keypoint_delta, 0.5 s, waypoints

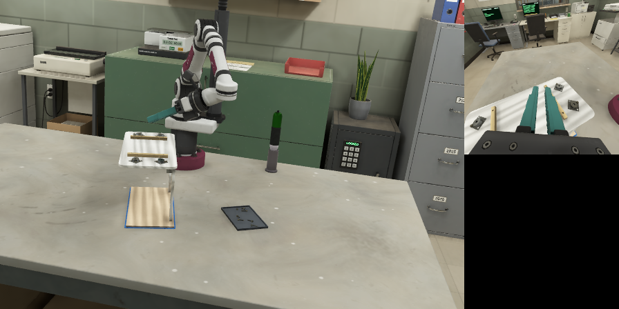R -199 402 1466, -86 47 21, 32 17 93, 13. Camera 669, 3 32 95, 100 -9 0

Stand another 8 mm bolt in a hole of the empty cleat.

R570507483555569450551572460
